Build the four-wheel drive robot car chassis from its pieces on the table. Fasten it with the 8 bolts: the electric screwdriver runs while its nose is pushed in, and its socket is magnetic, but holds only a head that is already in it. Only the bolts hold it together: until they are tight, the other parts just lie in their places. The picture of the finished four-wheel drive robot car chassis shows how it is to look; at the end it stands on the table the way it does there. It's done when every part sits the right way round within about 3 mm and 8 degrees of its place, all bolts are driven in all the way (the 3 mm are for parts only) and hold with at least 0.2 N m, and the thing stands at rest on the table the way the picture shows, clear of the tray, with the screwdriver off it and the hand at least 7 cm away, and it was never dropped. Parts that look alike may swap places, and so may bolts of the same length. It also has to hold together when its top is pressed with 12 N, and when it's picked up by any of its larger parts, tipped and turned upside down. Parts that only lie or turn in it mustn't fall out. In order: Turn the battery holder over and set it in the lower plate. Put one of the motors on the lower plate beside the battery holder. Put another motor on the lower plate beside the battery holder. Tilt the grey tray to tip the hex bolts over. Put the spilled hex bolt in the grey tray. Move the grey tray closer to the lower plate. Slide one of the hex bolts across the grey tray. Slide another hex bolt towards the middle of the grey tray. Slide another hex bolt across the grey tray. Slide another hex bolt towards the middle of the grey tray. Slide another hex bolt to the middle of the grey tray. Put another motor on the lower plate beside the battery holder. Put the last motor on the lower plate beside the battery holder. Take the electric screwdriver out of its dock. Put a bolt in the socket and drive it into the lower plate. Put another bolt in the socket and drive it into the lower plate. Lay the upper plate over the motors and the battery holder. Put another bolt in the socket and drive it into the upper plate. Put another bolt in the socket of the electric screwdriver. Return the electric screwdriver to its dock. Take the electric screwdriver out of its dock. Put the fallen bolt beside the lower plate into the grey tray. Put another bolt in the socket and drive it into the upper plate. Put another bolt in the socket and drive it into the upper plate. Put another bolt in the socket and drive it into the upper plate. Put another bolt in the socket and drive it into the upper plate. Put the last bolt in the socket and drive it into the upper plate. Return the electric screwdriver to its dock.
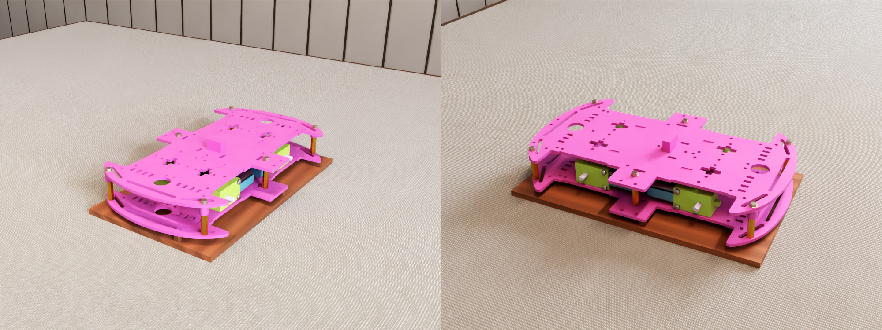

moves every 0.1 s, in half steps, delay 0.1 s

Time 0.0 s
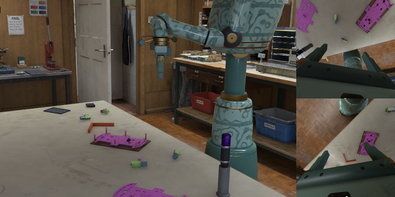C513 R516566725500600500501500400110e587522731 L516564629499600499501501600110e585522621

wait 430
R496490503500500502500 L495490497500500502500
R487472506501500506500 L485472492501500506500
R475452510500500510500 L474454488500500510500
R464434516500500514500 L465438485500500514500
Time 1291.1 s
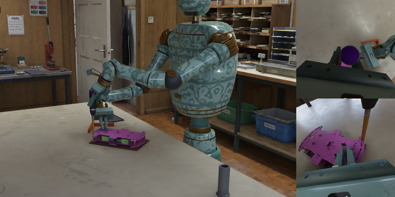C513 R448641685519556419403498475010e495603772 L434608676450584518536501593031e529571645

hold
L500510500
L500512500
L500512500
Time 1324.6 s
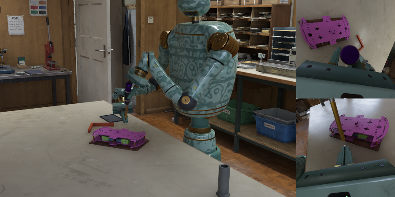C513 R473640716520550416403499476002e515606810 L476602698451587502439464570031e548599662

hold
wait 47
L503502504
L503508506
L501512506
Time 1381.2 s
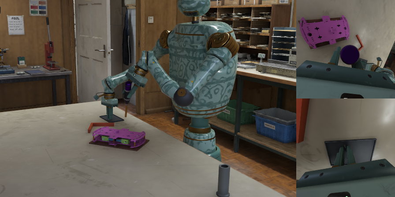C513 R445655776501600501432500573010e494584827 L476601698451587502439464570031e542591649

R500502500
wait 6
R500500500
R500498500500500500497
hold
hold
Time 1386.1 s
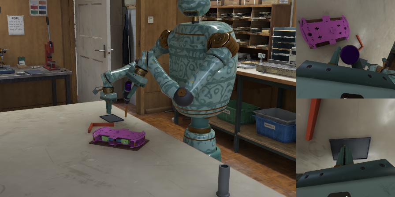C513 R444646775501600501432500573003e491580829 L475601698451587502439464570031e542591649

R506498487495534495500 L502506500
R509498480493548493500 L504504499
R513498478493556491500e503510493
R514496476492558489500 L502498500500500502500
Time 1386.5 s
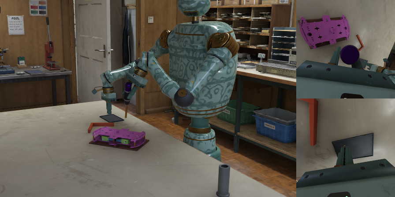C513 R445646772504600496455506589002e492581828 L476602698451587502439464570031e543591649

R512498476492558489500
R512498474491558491500
R512496476491558491500
R512496476492560489500
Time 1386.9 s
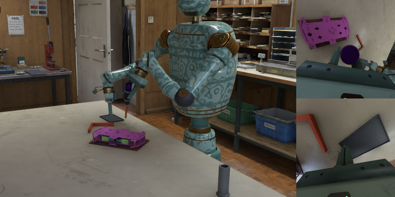C513 R448645766508599485506515599002e492582828 L476602698451587502439464570031e544592649

R512498474492560489500e510510498
R512498474492558487500
R512498476494558485500
R512500476495558483500
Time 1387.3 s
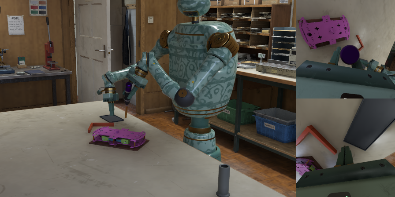C513 R450645761509597476551516585002e494583828 L476602698451587502439464570031e544592649

R514498476495558481500
R515498478495556481500e509510495
R513498478495554479500
R511498476494554475500
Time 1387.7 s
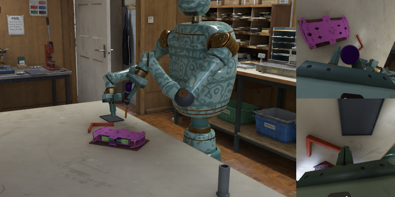C513 R453645757511594469581510558002e496585827 L476602698451587502439464570031e544591649

R511496476494554475500
R512496476496556476500
R512496476496554476500
R512496474494554475500e512512498
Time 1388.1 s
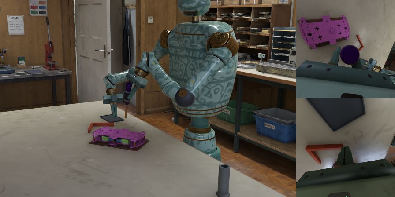C513 R455645752513591460598494519002e496586826 L476602698451587502439464570031e544591649

R512496474494554475500
R512498476496552472500
R511496476497552470500
R512498476499550468500
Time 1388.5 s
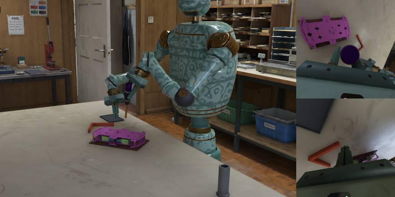C513 R458644746514586451592470474002e498588826 L476602698451587502439464570031e544591649

R512498476499548466500
R512496476497548464500e507512491
R512496476496548462500
R515496478498548462500
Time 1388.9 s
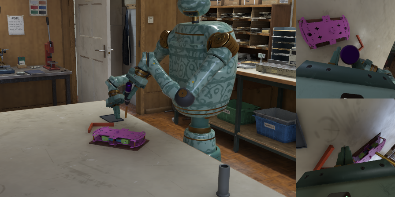C513 R461644740517581443564447445002e499591824 L476602698451587502439464570031e544592649

R514496476498548462500
R512496476498546462500
R511496476499546464500
R511496476498546462500
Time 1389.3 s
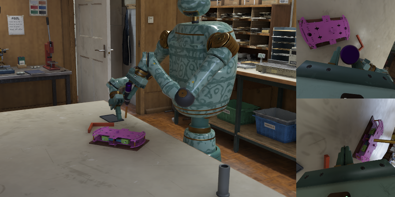C513 R464643735518575436523434429002e500592823 L476602698451587502439464570031e544592649

R512496476498544460500e513512494
R512496476500544458500
R512496476501542455500
R514496476501538455500
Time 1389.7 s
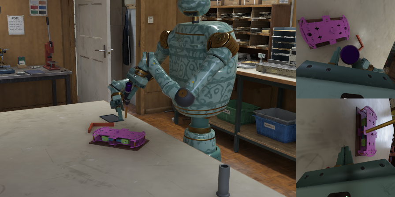C513 R467642730518570430482433428002e502594821 L476602698451587502439464570031e544591649

R512496476501538453500
R513496478501536453500
R513496478499536454500
R511496478501536453500e511512490
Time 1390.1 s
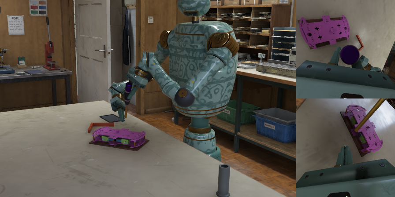C513 R470641724522562424436451441002e502595820 L476602698451587502439464570031e544591649

R511496476501536451500
R511496476501536451500
R511496476501536453500
R509496478500534458500
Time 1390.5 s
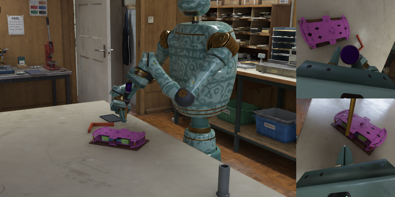C513 R471641719522555419411477460002e504598818 L476602698451587502439464570031e544592649

R507496483499528466500
R506498489501516478500
R503498495501506492500
R500498500500502498500
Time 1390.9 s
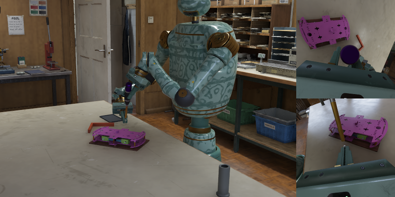C513 R473640715519551416403498477002e505598817 L476602698451587502439464570031e544592649

hold
hold
hold
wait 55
L500504502
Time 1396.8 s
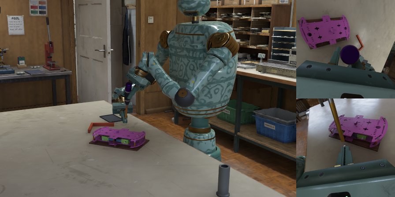C513 R472640715519550416403498477002e505598817 L476602698451587502439464570031e544592649

L501510504
L501512506
L501510504
L501506504
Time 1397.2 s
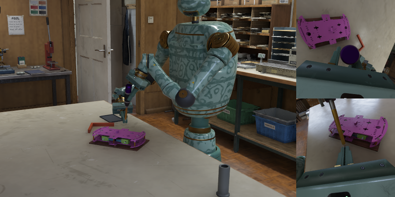C513 R472640715519550416403498477002e505598817 L476605699451587502439464570031e544592649

L501504504
L501502504
L500502502
hold
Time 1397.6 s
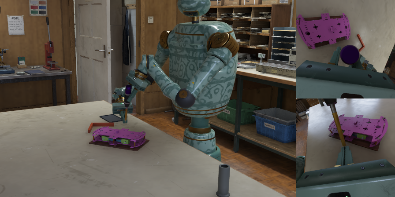C513 R472640716519551416403499477002e505598817 L475606699451587502439464570031e545593650

L500502500
hold
L502502502
hold
L503502504
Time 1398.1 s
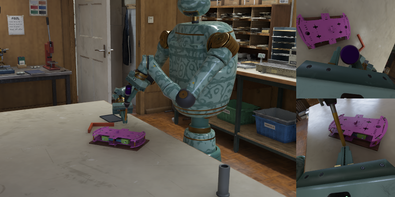C513 R472640716519551416403499477002e505598817 L476606699450587502439464570031e545593650

hold
L501500504
L499500504
L499502504
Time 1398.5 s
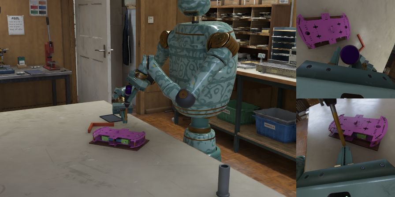C513 R472640716519551416403499477002e505598817 L475606700451587501439464570031e545593650

L501504504
L503506504
L503506504
R502494498 L501508504
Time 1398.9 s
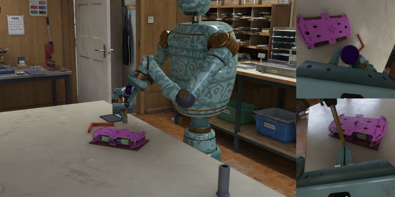C513 R473641716519551416403499477002e505598817 L475606700450587502439464570031e545593650

L501510504
L501508504
L501506504
L501508504
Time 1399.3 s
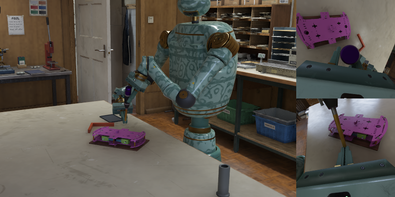C513 R472641716519551416403498477002e505598817 L475607700451587502439464570031e545593650

hold
hold
L503506504
hold
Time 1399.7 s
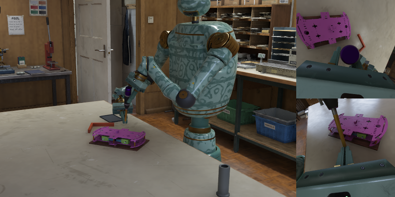C513 R472641716519551416403498477002e505598817 L475608700450587501439464570031e545593650

hold
L501504504
hold
hold
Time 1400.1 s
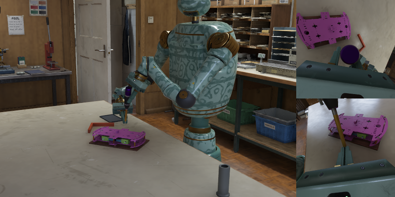C513 R472641716519551416403498477000e505598818 L475608700451587500438465570031e545593650

R501494496
hold
R501494496498500498512
L503502506
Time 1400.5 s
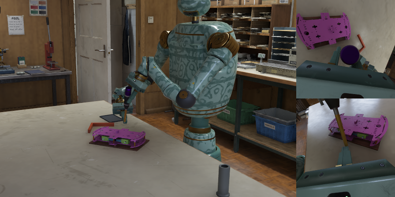C513 R473641716519551416403499477002e505598817 L475608700450586500439464570031e545593650

L505498503
L507496503
L505494503
R498496498 L505496503
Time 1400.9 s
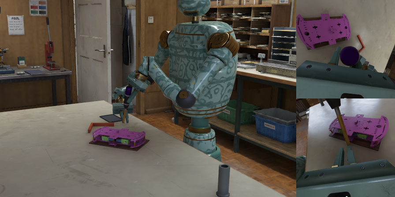C513 R473640715520551416403499477012e505598817 L475607700449586500439464570031e545593650

hold
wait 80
R498498500 L505496503
R491492509502498502500 L504482497499510496500
R480484517507494505500 L503468491493518495500
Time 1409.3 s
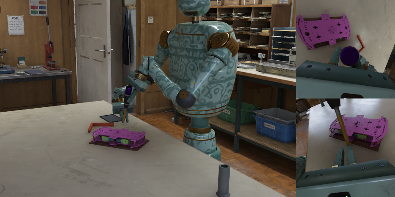C513 R473640716520551416403499476012e504597818 L475606700449586500439464571031e545593650

R467486495516484510500 L496466484481530497500
R450492463526472514503 L490470485472542500500
R440494449531468516500 L487474482470548501500
R440492449533468517495 L487478482469548499500
